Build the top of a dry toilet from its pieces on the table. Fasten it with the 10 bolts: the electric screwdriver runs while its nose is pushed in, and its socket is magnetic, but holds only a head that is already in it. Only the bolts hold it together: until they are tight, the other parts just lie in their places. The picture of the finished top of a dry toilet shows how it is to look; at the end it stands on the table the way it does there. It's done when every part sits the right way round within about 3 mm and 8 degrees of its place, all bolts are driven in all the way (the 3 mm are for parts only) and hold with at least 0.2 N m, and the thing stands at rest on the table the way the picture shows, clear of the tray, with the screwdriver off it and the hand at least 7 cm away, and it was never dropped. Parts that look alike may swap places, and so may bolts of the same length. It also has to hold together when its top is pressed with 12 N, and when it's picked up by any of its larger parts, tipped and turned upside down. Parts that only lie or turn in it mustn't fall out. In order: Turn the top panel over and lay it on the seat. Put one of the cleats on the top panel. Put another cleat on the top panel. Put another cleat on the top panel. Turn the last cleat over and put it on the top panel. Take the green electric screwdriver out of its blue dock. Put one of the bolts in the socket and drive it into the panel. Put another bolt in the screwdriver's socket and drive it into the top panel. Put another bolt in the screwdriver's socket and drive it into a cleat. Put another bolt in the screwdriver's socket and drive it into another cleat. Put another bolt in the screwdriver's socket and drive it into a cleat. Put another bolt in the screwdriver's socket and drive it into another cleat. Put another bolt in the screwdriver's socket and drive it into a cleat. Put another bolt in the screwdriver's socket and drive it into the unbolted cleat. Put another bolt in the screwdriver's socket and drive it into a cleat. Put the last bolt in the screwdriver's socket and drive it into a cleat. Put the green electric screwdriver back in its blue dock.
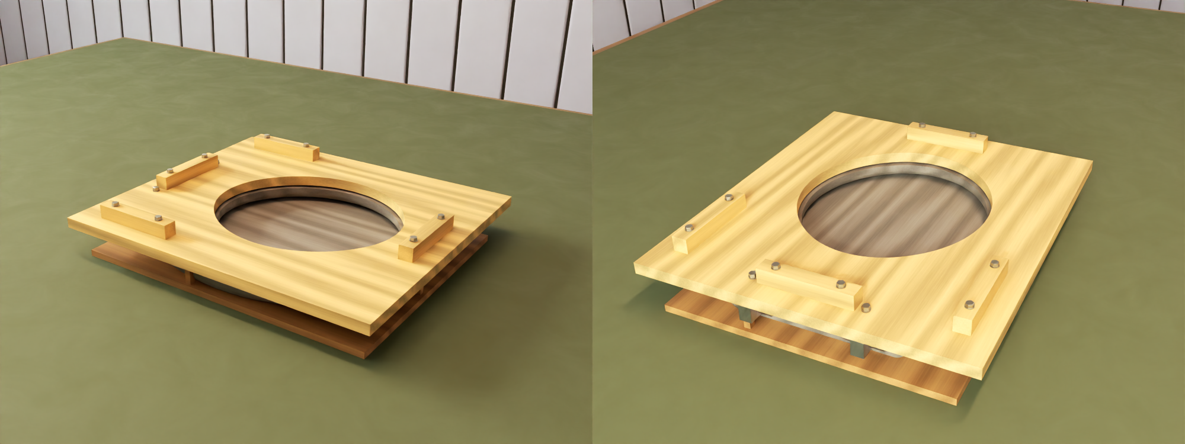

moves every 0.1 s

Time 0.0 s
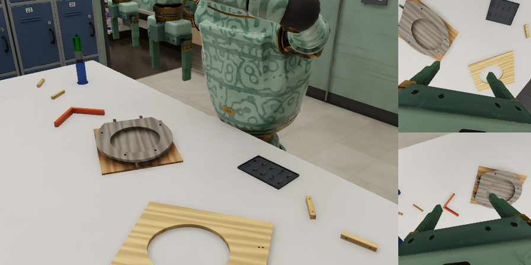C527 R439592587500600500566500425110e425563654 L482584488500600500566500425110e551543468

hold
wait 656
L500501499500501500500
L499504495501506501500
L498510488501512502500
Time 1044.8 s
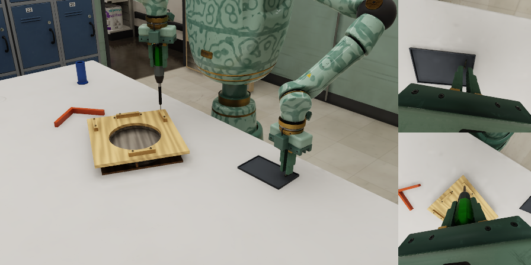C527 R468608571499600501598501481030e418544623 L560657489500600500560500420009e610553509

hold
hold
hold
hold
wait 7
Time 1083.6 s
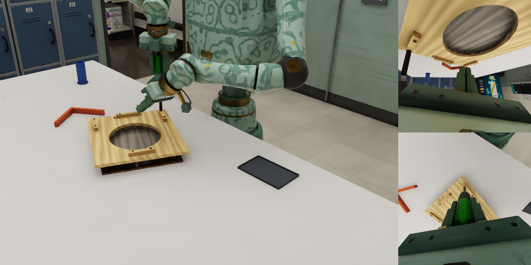C527 R468614571499600501598501481030e419539620 L454633539432568527446479418001e563595518

R501490500
R500484500
R499480500499500499500
R495481498497500497500
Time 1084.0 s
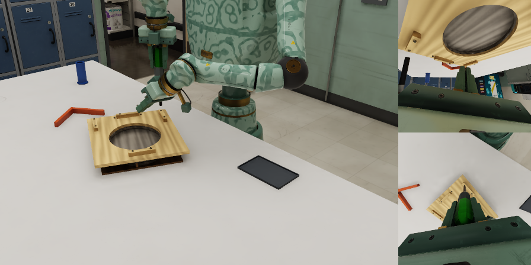C527 R468608571500600500598500481030e419535621 L454633539432568527446479418001e563595518

R490484496495500496500
R483488494492500493500
R478491492489500490500
R473493491487500489500
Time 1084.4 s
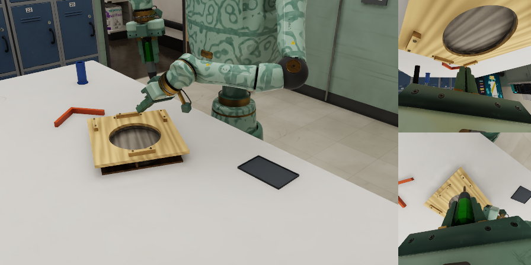C527 R460603568512598487597486482030e413537632 L454633539432568527446479418001e563595518

R471493490487500489500
R471493490487500488500
R471492490486500488500
R471491490486500488500
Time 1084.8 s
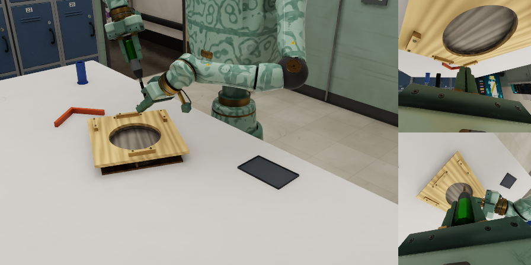C527 R449601564526592470594469486030e409545648 L454633539432568527446479418001e563595518

R471491490486501489500
R474493490488501490500
R479495491489500491500
R487500492492500494500
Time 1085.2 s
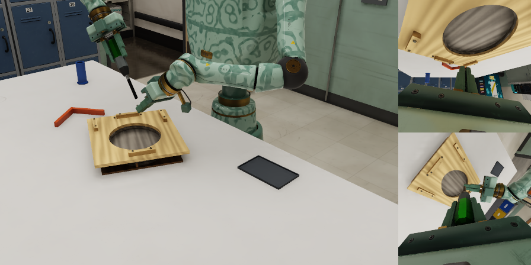C527 R438598560540579453587452494030e409552657 L454633539432568527446479418001e563595518

R495504492495500496500
R501505494
R503504496
hold
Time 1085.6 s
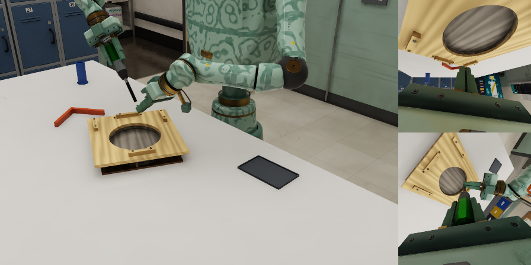C527 R438600557542577451586450495030e410555656 L454633539432568527446479418001e563595518

R501500500
hold
hold
R501499501499500500500
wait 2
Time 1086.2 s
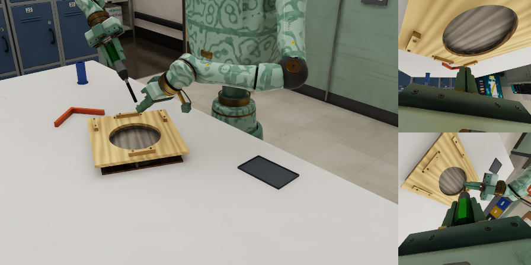C527 R438601557542576451586450495030e410556657 L454633539432568527446479418001e563595518

R500498500
hold
hold
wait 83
R500501502
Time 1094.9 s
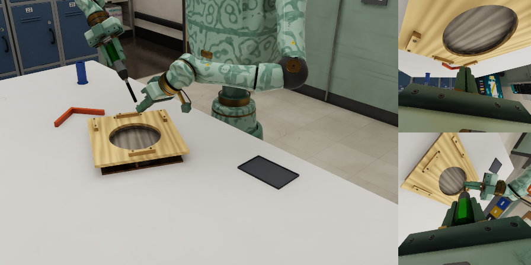C527 R438600557542576451586450495030e410555656 L454633539432568527446479418001e563595518

R501504504
R501505503
R502503501 L501498500
R502502499
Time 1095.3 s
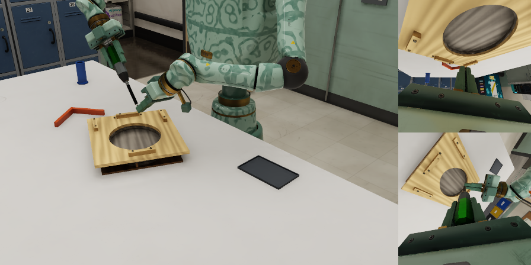C527 R438603558542576451586450495030e410556657 L454632539432568527446479418001e563595518

R502502499
R502501499
R502501499
hold
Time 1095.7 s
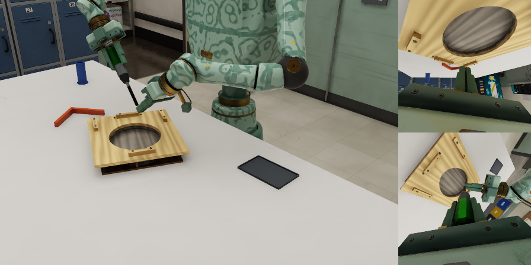C527 R438603557542577451586450495030e410557657 L454633539432568527446479418001e563595518

hold
hold
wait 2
Re503508500
hold
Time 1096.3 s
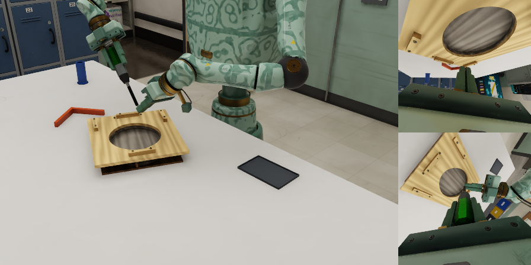C527 R438603557542577451586450495030e410558657 L454633539432568527446479418001e563594518

hold
hold
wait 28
R502498500
hold
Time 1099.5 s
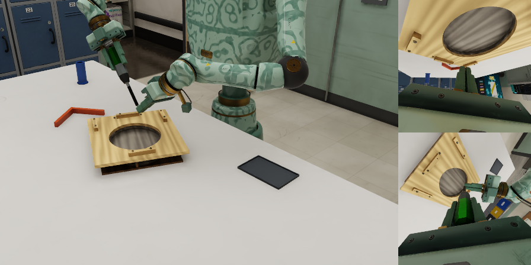C527 R439603557542577451586450495030e411559657 L454633539432568527446479418001e563594518

hold
R501500501
R500500501
R499500501 L500500500
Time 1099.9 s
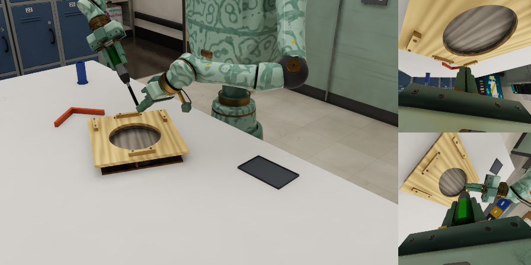C527 R439603557542576451586450495030e411559657 L454632539432568527446479418001e563594518

R499499499
hold
R501498500
hold
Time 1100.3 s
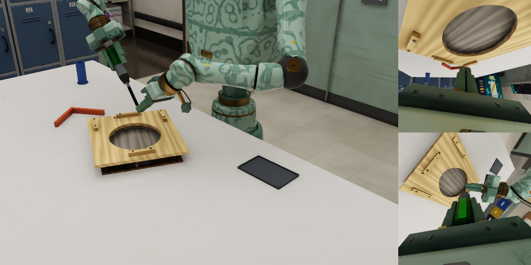C527 R439603557542576451586450495030e411559656 L454632539432568527446479418001e563594518

hold
hold
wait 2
Re502508500
hold
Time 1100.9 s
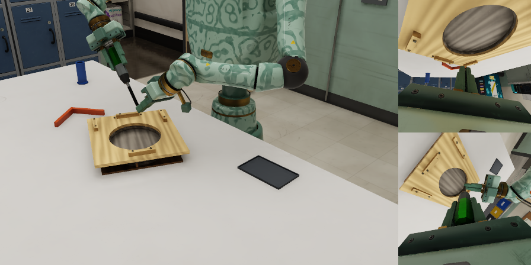C527 R439603557542576451586450495030e411560656 L454632539432568527446479418001e563594518

hold
hold
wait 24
R502501500
R503503498
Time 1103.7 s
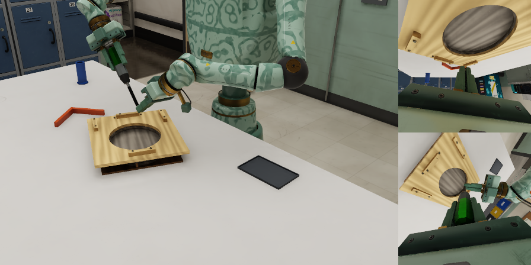C527 R439604557542576451586450495030e411561656 L454633539432568527446479418001e563595518

R504504497
R504504497
R503503498
hold
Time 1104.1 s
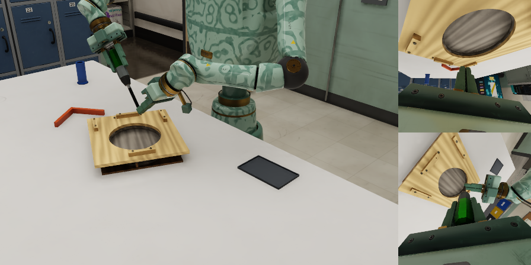C527 R439605556542577451586450495030e412562655 L454633539432569526446479418001e563595518

hold
R502500500
R501499501
R500498502
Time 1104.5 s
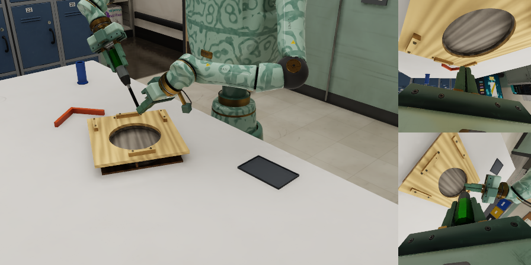C527 R439604556542577451586450495030e412562656 L454633539432569526446479418001e563595518

R500498502
hold
hold
R501499500
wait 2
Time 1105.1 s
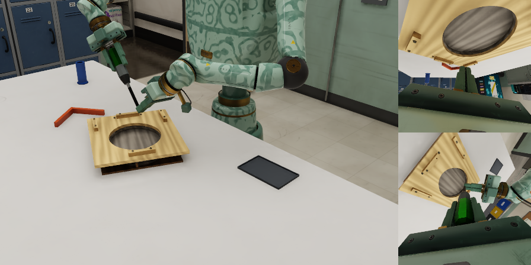C527 R439604557542576451586450495030e411561656 L454633539432568527446479418001e563595518

Re502507500
hold
hold
hold
hold
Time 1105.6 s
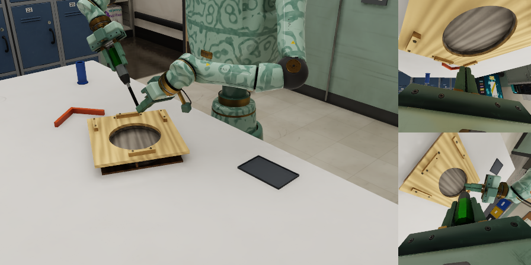C527 R439604557542576451586450495030e412563656 L454633539432568527446479418001e563595518

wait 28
R500499501
R500498502
R499496502
R498494502
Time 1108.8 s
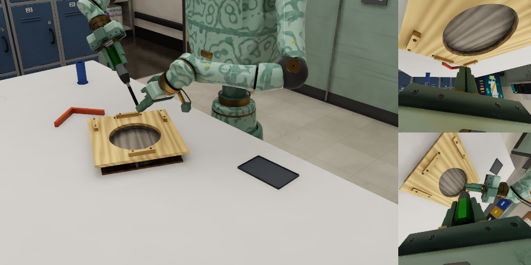C527 R439603557542576451586450495030e412563657 L454632540432568527446479418001e563595518

R496492502
R496492502
R498495501
R499497500
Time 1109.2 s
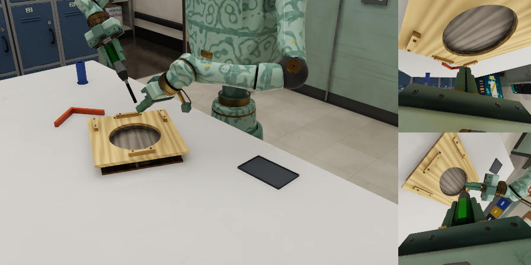C527 R437601558542576451586450495030e411561657 L454632539432568527446479418001e563595518

hold
R500498500
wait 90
R502500501
R503502502
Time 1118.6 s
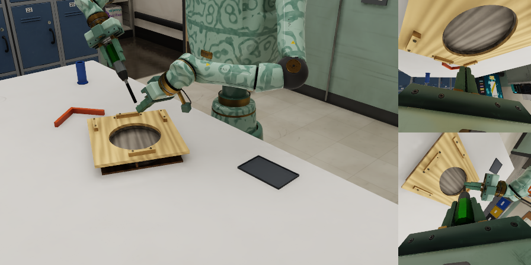C527 R438601558542576451586450495030e411561657 L454632539432568527446479418001e563595518

R504503501
R503503500
R502502499
R502501498
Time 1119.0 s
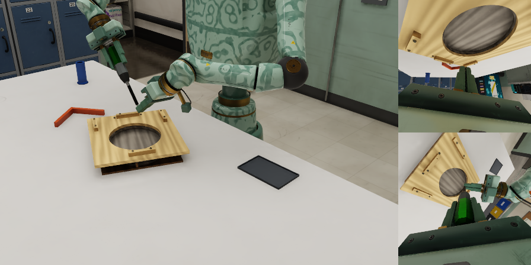C527 R438603557542576451586450495030e412562657 L454632539432568527446479418001e563595518

R502501499
R501501499
R501500500
hold
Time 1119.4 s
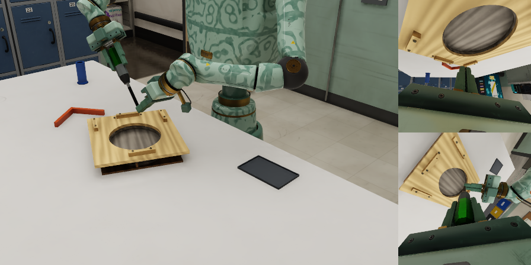C527 R439604557542577451586450495030e412563656 L454632539432568527446479418001e563595518

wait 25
R501499500
R501501499
R502502498
R503503498
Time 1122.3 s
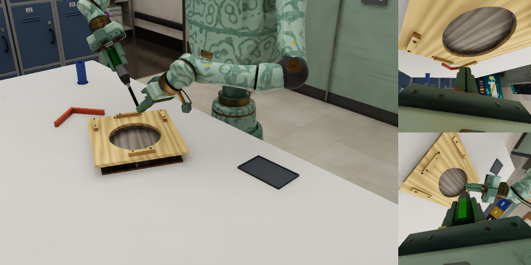C527 R439604557542577451586450495030e412563656 L454633539432568527446479418001e563595518

R504503498
hold
hold
hold
R501500500
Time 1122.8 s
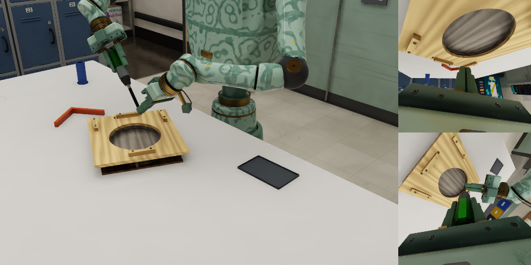C527 R439605556542577451586450495030e412563655 L454633539432569526446479418001e563595518

R500498501
R500497502
hold
R500498501
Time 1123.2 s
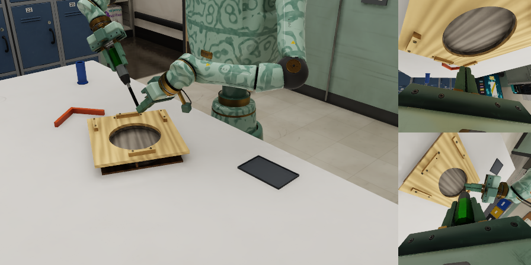C527 R439604557542577451586450495030e412563656 L454633539432568527446479418001e563595518

R500499500500500499500
hold
R501499500
hold
Re503508501
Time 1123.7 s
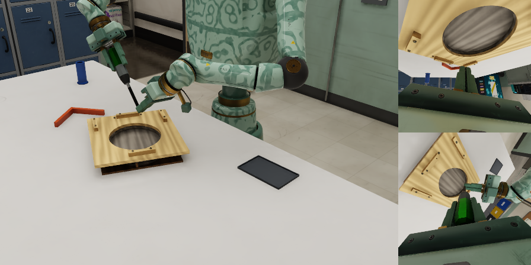C527 R439604557542577451586449495030e412563656 L454633539432568527446479418001e563595518

hold
hold
hold
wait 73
L500500501500500501514
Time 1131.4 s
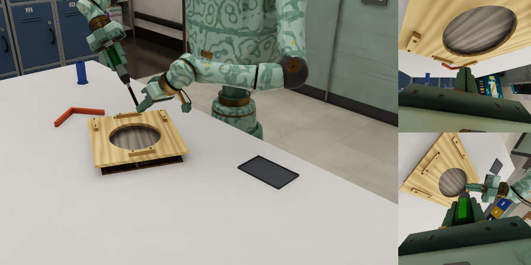C527 R439604557542576451586449495030e413565656 L454633539432568527446479418001e563595518

L500500501500500501508
L501500500500500500500
hold
hold
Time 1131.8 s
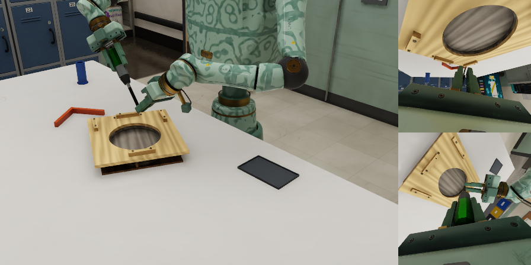C527 R439604557542576451586449495030e413565656 L454633539432568527446478418009e563595518

R500498501 L502498500
R500496502 L505495499
R499495504500500501500 L510492494
R499494505501500502500 L514489489499499499500
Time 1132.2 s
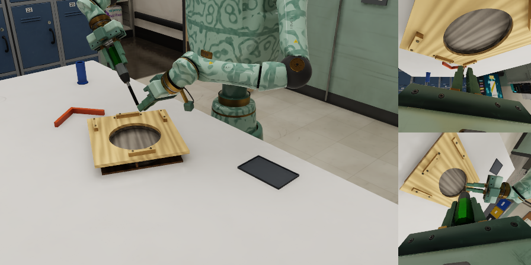C527 R439603557542577451586450495030e412564656 L456631538432568527446478418009e565594517

R500495506504500504500 L519488480498497496500e515489491
R502496507507500506500 L523489472496496494500
R505498508510500508500 L526491463495495493500
R508500508512500510500 L526492458494493492500
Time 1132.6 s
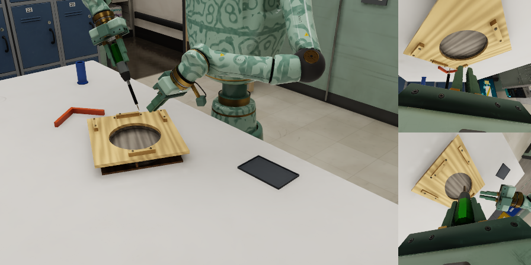C527 R440602561534586461591460489030e411560655 L466626525436575518450478416009e572588512

R509500509513500511500 L526493455494493491500
R508499509514500512500 L527493454494493491500
R507498510514500512500 L528493453493492491500
R507498510514500512500 L527492453493492491500
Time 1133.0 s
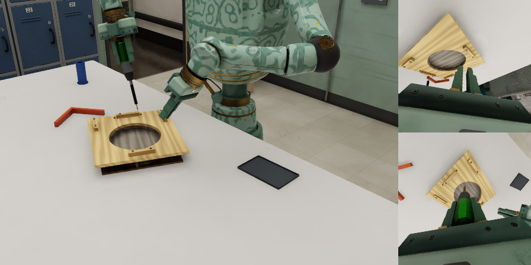C527 R443603564520595477596476483030e410551646 L475624508443582506456476414009e578579506

R508498510514499512500 L527492454493492491500
R507498509513499511500 L528492455493492491500
R506501508511500509500 L527493458493492492500
R504506506508500507500 L524492462494493493500
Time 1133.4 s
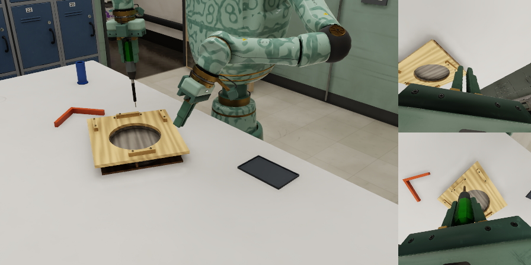C527 R446603568503600497598496481030e412543636 L487620487455589490464472411009e583571503

R503509504505500505500 L517494472495495494500
R502511502 L511496481497497496500
R501508501 L506498491
R500504501500500500500 L503498497499499499500
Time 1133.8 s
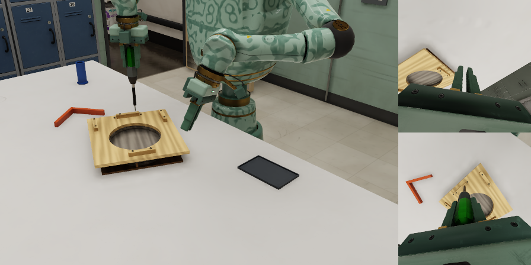C527 R446607568500600500598500481030e413544633 L491619480460590486465470411009e584568502

R500501500
hold
hold
hold
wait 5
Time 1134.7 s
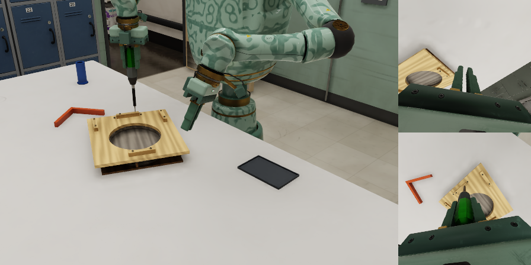C527 R446608568500600500598500481030e413545633 L492619480460590485466470411009e584568501

hold
hold
hold
hold
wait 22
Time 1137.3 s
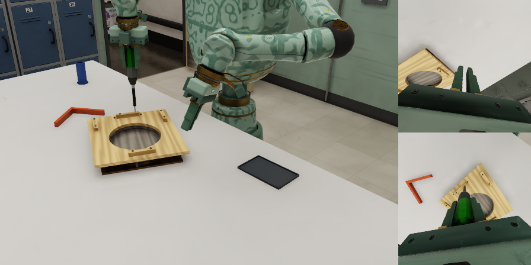C527 R446608568500600500598500481030e413545633 L492619480460590485466470411009e584568501

hold
hold
hold
hold
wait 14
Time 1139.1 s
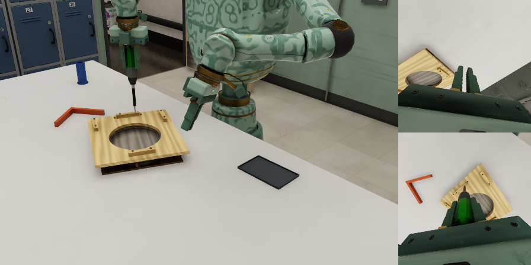C527 R446608568500600500598500481030e413545633 L492619480460590485466470411009e584568501

hold
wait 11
R500499501
R500501501
hold
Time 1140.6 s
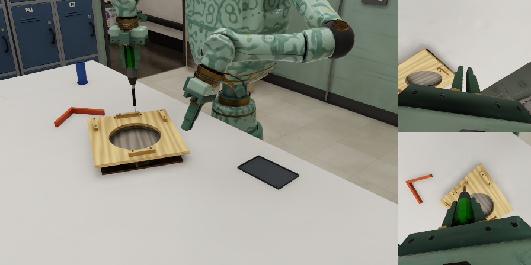C527 R446608568500600500598500481030e413545633 L492619480460590485466470411009e584568501

R500501501
hold
R501501500
hold
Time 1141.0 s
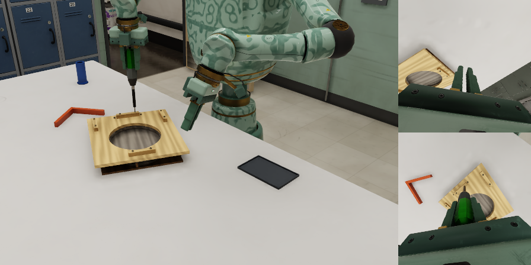C527 R446609568500600500598500481030e413545633 L492619480460590485466470411009e584568501

R501500501
R500500501
R500501501
R500502500
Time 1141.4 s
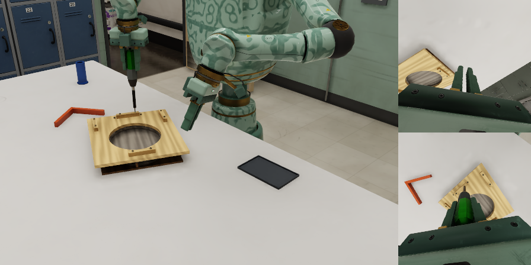C527 R446610568500600500598500481030e413546633 L492619480460590485466470411009e584568501

R500503500
R501503500
R501503501
R500502501
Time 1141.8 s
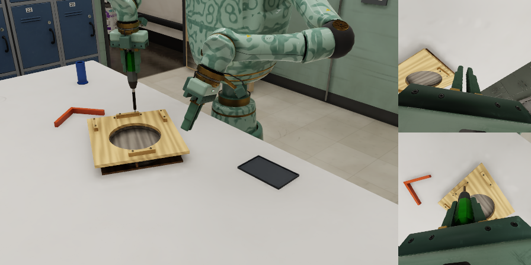C527 R446612568500600500598500481030e414547633 L492619480460590485466470411009e584568501

R500501501
hold
hold
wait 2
Re500482495
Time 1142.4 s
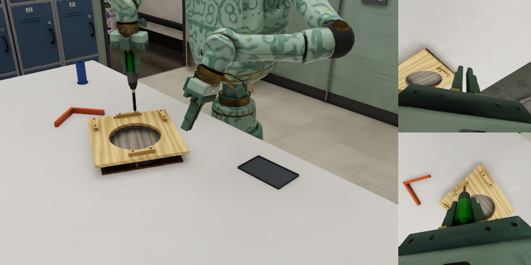C527 R446612568500600500598500481030e414547633 L492619480460590485466470411009e584568501

hold
hold
hold
hold
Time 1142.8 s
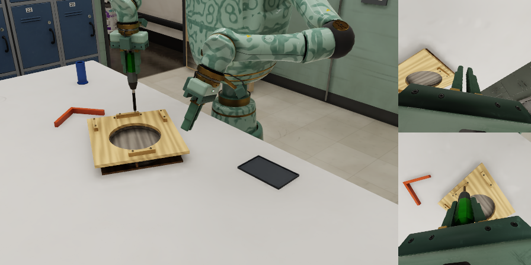C527 R446612568500600500598500481030e414543632 L492619480460590485466470411009e584568501

hold
hold
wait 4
R500499500501500500500
hold
